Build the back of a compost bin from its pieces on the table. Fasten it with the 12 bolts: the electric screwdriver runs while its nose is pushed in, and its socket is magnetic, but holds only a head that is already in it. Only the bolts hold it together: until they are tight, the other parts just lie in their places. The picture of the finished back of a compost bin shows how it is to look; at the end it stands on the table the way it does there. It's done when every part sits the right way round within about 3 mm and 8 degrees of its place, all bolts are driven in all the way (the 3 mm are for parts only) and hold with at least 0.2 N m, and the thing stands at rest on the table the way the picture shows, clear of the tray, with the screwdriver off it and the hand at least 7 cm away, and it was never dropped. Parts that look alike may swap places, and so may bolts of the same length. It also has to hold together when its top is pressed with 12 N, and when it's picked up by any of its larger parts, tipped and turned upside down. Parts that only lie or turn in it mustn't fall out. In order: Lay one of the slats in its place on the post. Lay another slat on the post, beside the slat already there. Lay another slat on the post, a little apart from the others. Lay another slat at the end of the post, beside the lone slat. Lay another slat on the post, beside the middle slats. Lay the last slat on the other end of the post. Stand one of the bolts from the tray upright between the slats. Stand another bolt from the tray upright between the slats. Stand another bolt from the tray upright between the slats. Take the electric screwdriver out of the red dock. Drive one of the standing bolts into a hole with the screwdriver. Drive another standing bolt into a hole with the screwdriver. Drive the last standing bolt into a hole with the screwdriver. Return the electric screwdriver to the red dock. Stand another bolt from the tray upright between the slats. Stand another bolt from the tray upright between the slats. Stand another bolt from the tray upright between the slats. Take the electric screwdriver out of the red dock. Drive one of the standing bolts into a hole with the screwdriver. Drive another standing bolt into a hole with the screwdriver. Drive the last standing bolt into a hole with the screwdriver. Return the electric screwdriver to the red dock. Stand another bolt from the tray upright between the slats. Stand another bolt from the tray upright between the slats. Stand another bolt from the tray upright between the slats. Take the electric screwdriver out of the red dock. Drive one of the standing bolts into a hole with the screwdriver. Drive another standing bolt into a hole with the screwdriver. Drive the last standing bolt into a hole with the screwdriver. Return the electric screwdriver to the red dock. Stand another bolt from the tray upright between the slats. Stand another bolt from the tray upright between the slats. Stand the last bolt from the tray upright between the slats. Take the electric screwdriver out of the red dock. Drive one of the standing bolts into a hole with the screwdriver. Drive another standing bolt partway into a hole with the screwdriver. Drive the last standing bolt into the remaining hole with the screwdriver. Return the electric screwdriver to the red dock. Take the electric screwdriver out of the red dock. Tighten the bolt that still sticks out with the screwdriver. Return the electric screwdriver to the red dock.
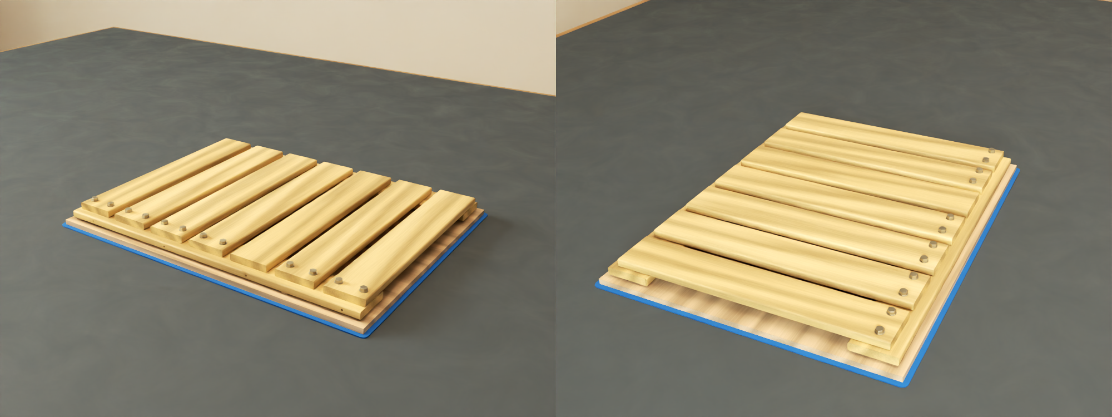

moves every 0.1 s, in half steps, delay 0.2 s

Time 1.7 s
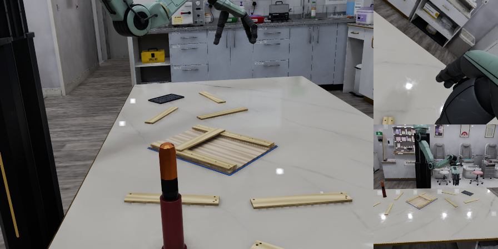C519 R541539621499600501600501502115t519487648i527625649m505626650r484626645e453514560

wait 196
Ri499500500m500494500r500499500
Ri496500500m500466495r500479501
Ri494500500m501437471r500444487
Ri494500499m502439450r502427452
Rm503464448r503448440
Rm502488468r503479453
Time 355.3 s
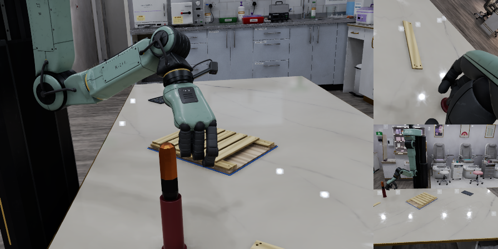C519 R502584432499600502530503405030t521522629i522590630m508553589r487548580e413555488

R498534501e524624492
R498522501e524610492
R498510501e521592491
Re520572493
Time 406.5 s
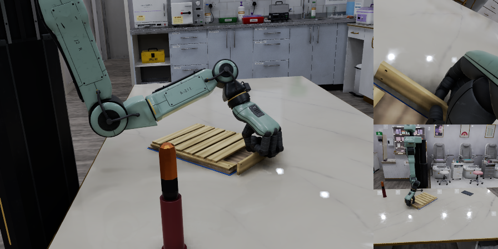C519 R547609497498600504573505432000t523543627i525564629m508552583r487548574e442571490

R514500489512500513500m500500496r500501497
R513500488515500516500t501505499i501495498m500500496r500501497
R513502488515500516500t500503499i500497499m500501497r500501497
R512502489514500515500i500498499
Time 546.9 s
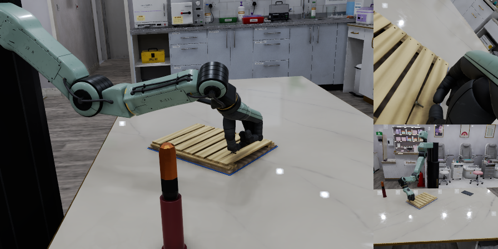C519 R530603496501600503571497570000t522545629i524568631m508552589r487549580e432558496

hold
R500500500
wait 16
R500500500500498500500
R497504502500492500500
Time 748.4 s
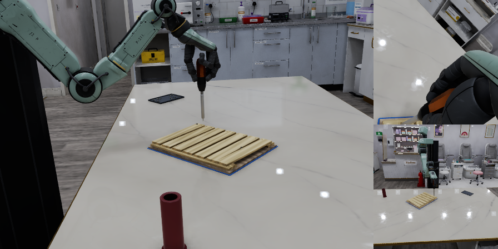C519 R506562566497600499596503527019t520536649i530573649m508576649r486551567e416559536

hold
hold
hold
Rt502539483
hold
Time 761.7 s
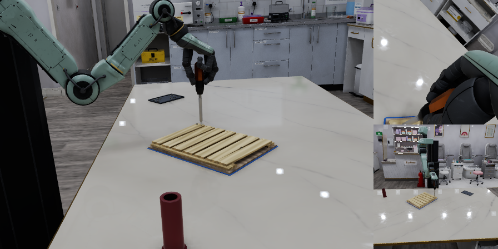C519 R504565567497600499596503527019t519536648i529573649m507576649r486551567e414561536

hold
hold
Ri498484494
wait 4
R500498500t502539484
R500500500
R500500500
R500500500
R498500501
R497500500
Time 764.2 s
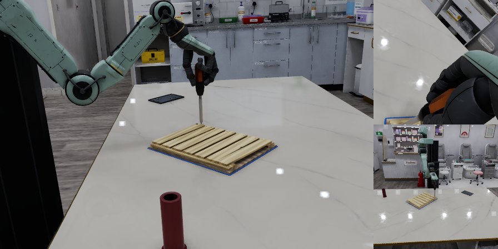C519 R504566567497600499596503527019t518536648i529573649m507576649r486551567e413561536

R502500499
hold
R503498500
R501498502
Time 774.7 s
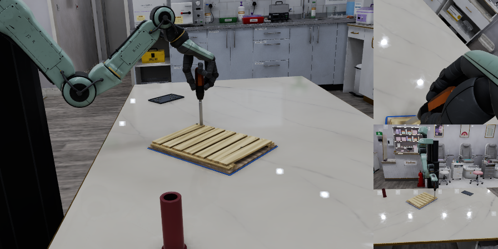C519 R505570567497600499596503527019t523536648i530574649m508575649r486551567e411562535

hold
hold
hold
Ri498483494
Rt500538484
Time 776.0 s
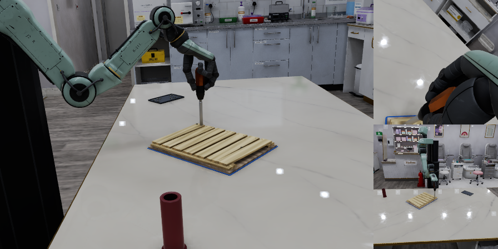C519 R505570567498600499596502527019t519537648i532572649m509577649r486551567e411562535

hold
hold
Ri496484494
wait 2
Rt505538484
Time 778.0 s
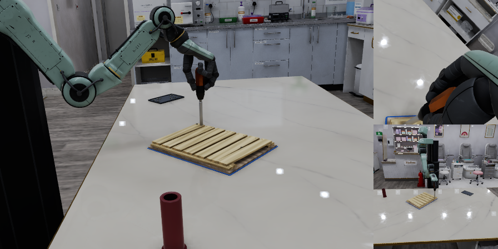C519 R505570567498600499596502527019t519537648i531573649m508577649r486551567e411562535

R499498498
R500486500t505538484
R500476500
R500466500
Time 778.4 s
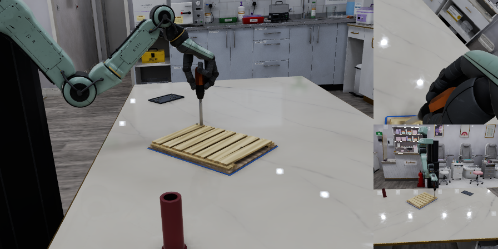C519 R505569567497600499596503527019t520537648i531573649m508577649r486551567e412562535

R502468496
R506476488
R517484467
R528494444
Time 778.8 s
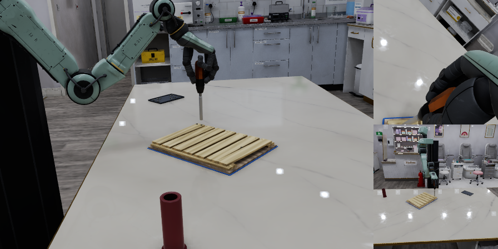C519 R505563566497600499596503528019t520537648i531573649m508577649r486551567e415560535

R537498429
R539496423
R541496421
R543500425
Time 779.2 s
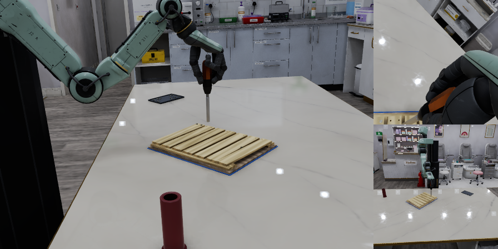C519 R513562551497600499596503528019t520537648i531573649m508577649r486551567e420557529

R543500425
R539500423502502499500
R541496421
R538494421
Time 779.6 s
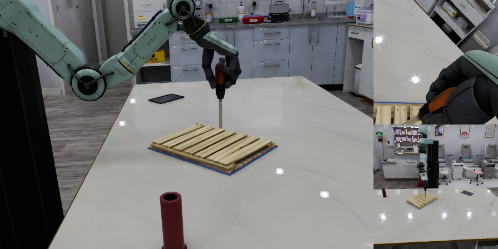C519 R522563534497600500596503527019t520537648i531573649m509577649r486551567e426553520

R541494421
R541496421
R536500432500500497500
R529504445
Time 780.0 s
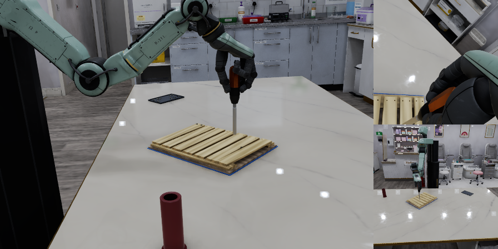C519 R531562516497600500596503527019t520537648i531573649m509577649r486551567e432547512

R517512469
R506516491
R500512500
hold
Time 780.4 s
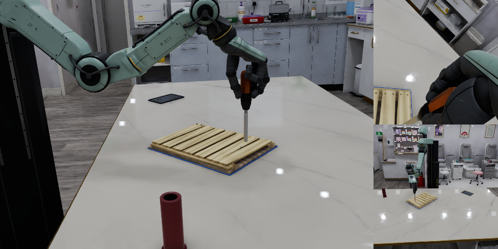C519 R536565508497600501596502527019t520537648i531573649m509577649r486551567e434545508

hold
hold
hold
hold
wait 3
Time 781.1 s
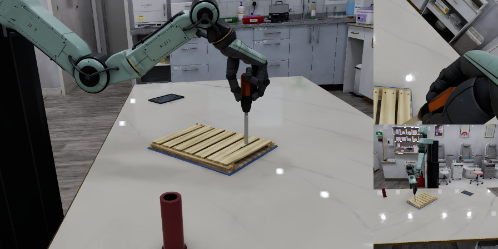C519 R536566508498600501596502527019t520537648i531573649m509577649r486551567e433545508

hold
hold
hold
hold
hold
Rt503538484
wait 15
R500500503
R503506508
R506512511
R504512509
R501510504
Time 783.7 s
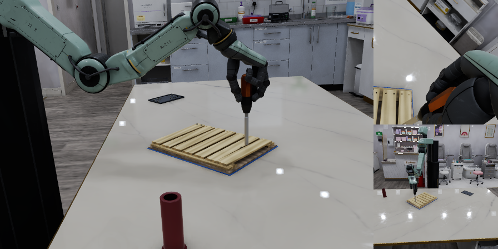C519 R537567510498600501596502527019t520537648i531573649m509577649r486551567e433546509

R498506501
R498504501
R498502501
R498502501
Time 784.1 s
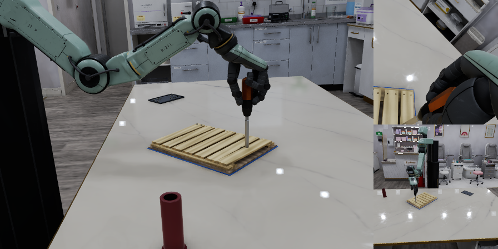C519 R537570510498600501596502527019t520537648i531573649m509577649r486551567e433546509

R500502500
hold
R500504500
hold
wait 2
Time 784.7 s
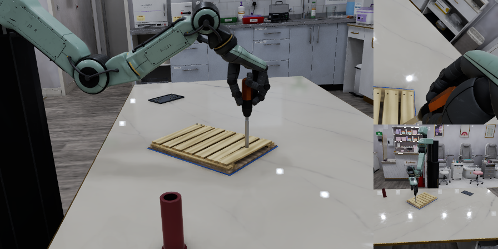C519 R537570511498600500596502527019t520537648i531573649m509577649r486551567e433546509

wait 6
Rt502538484
hold
hold
hold
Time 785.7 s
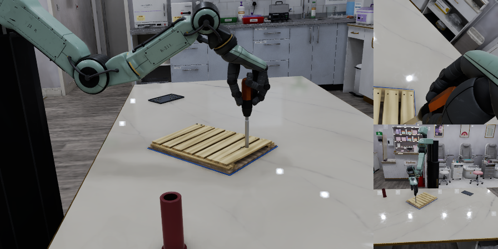C519 R537570511498600500596502527019t520537648i531573649m509577649r486551567e433546509

Ri498484494
hold
hold
hold
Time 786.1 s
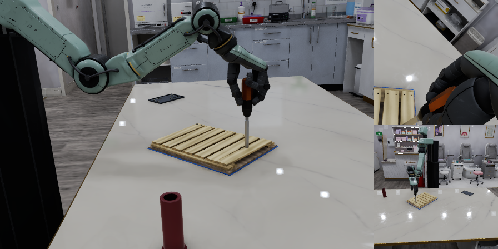C519 R537570511498600500596502527019t520537648i532573649m509577649r486551567e433546509

Rt503538484
hold
hold
hold
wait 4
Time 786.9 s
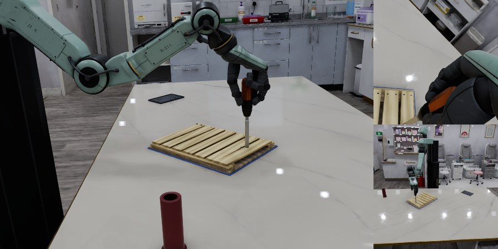C519 R537570511498600500596502527019t520537648i532573649m509577649r486551567e433546509

R496502501
R491500502
R488498504
R489498506t504538484
R491498504
R490498500
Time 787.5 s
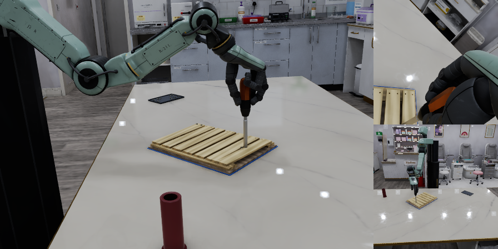C519 R535570511498600500596502527019t520537648i532573649m509577649r486551567e431548510

R488498494
R488498491
R490498490
R492498489
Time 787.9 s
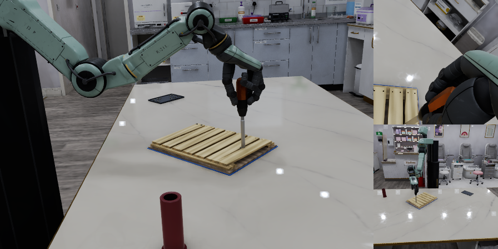C519 R533570511498600500596502527019t520537648i532573649m509577649r486551567e430549509

R490498487
R489498488
R489498488
R489498488
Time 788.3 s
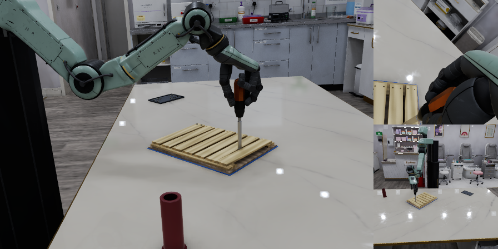C519 R531570508498600501596502527019t520537648i532573649m509577649r486551567e428550508

R490498487
R490498487
R490498487
R489498488
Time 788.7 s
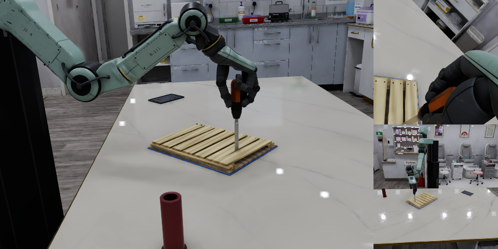C519 R528570506498600501596502527019t520537648i532573649m509577649r486551567e427551507

R490496490
R492492493
R496484495
R502478496
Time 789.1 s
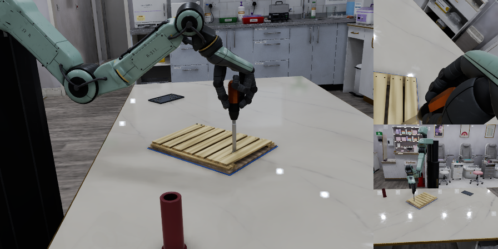C519 R526569503498600501596502527019t520537648i532573649m509577649r486551567e426552506

R504472492i496484494m498478489
R500468487t504538484
R500472487
hold
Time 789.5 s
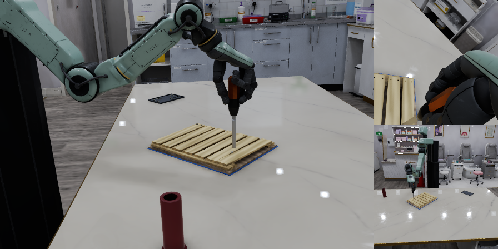C519 R526564502498600501596502527019t520537648i531573649m508577649r486551567e428550505

R500496500
Rm499478490
hold
hold
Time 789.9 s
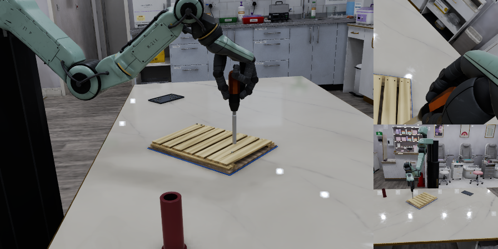C519 R526562501498600501596502527019t521537648i531573649m508577649r486551567e429549504

Rt503538484
hold
hold
Rt502538484
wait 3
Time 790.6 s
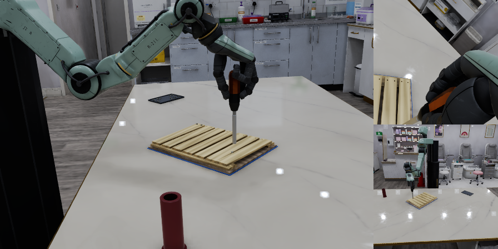C519 R526562501498600501596502527019t521537648i531573649m507576649r486551567e429549504

hold
hold
hold
hold
Rt501538484
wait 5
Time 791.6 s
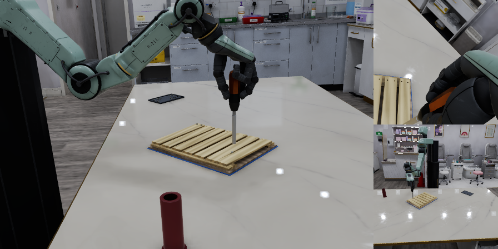C519 R526562501498600501596502527019t520537648i531573649m507577649r486551567e429549504

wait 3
R497500500
R495510504
R492520506
R492522506
R495516506
R498510504
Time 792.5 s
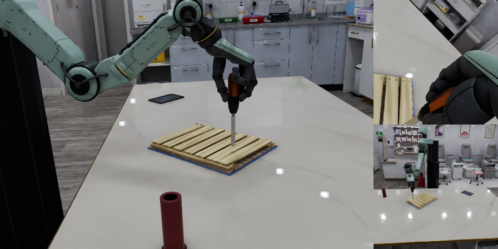C519 R525565502498600501596502527019t520537648i531573649m507577649r486551567e427551505

R498508501
hold
hold
hold
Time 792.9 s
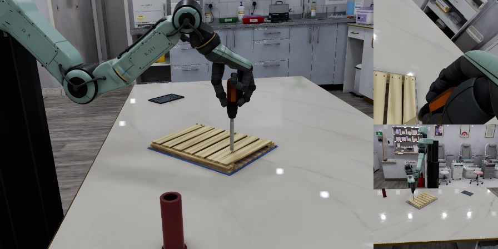C519 R525568502498600501596502527019t520537648i531573649m507577649r486551567e426552505

R497498500
Rt501537484
hold
R500498500
hold
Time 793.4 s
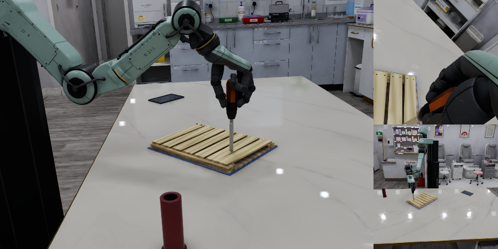C519 R525568502498600501596502527019t520537648i531573649m507577649r486551567e425552505

R500498500
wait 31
Rm499478489
hold
hold
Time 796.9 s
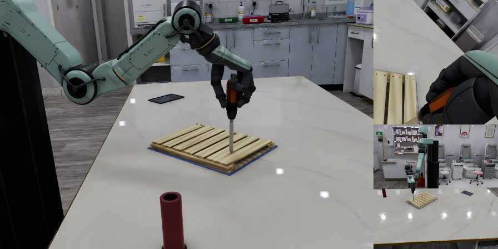C519 R525568502498600501596502527019t519537648i531572649m507577649r486551567e425552505

R500498500
R503498500
Rm501478489
hold
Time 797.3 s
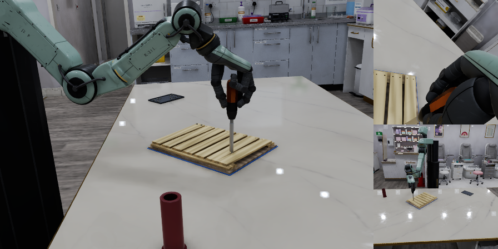C519 R525568502498600501596502527019t519537648i530573649m506577649r486551567e426552505

R500498500
hold
hold
R500498500
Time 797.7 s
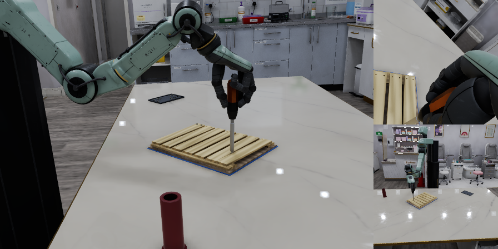C519 R525568502498600501596502527019t519537648i531572649m508577649r486551567e426552505

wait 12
Rt502537485
hold
hold
hold
hold
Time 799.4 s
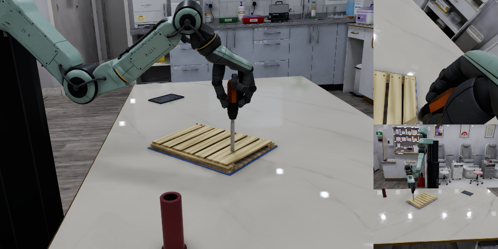C519 R525568502498600501596502527019t519536648i531572649m508577649r486551567e426552505

hold
hold
hold
hold
hold
hold
Rt503538484
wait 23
R500500500
R500504500e503510500
R498506501
hold
hold
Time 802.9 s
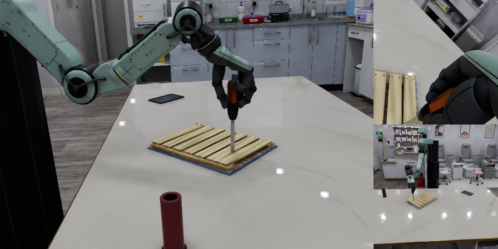C519 R526569502498600501596502527019t519536648i531572649m508577649r486551567e426553505

hold
hold
hold
hold
